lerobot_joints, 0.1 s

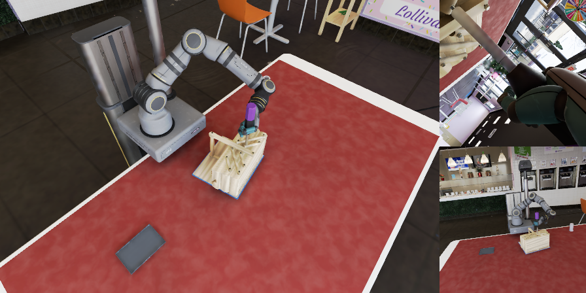R joints -84 48 -53 94 -39 86 30, 408 102 261, -34 -93 -12, 94 -34 -8, 0, tips 31 55 86, 16 29 61, 4 28 60. Torso joints 516. Base. Camera 761 -390 946, -40 46 -79, 74 67 1
{"j1.pos": -83.6, "j2.pos": 48.2, "j3.pos": -53.2, "j4.pos": 93.9, "j5.pos": -39.0, "j6.pos": 85.9, "j7.pos": 29.6, "grip.pos": 0, "thumb_x.pos": 30.7, "thumb_y.pos": 54.9, "thumb_z.pos": 85.6, "index_x.pos": 16.1, "index_y.pos": 28.6, "index_z.pos": 61.3, "middle_x.pos": 4.5, "middle_y.pos": 27.8, "middle_z.pos": 60.4, "t1.pos": 515.5, "forward.pos": 0.0, "left.pos": 0.0, "turn_left.pos": 0.0}

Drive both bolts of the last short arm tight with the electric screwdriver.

{"j1.pos": -83.5, "j2.pos": 48.3, "j3.pos": -53.2, "j4.pos": 93.6, "j5.pos": -39.2, "j6.pos": 86.2, "j7.pos": 29.1, "grip.pos": 0, "thumb_x.pos": 28.9, "thumb_y.pos": 61.7, "thumb_z.pos": 80.6, "index_x.pos": 17.4, "index_y.pos": 36.6, "index_z.pos": 43.3, "middle_x.pos": 4.6, "middle_y.pos": 36.9, "middle_z.pos": 46.5, "t1.pos": 515.4, "forward.pos": 0.2, "left.pos": -0.1, "turn_left.pos": 0.0}
